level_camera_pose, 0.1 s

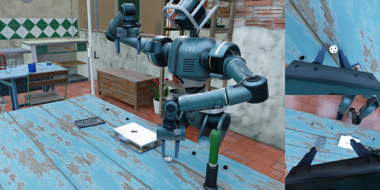R -75 174 1349, 0 100 0, 92 0 -40, 110. L 116 531 909, 0 100 0, -100 0 8, 41. Base. Camera 567, 0 30 96, 100 -1 0
R481544587500600500592500460110 L529633477500600500400500508041 B500500500

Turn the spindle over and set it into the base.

L528636477
